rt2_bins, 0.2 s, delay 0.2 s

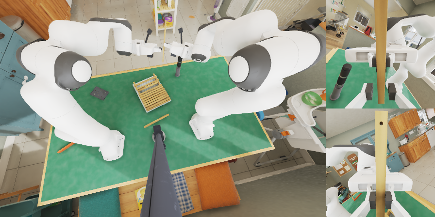R 513 -161 385, 42 90 13, 81 -31 -50, 14. L 513 -118 357, -34 -94 0, -81 29 50, 25. Camera -105 -12 887, 35 -7 -93, -21 -98 0

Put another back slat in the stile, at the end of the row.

0 128 128 128 128 128 128 254 126 124 128 128 128 128 174
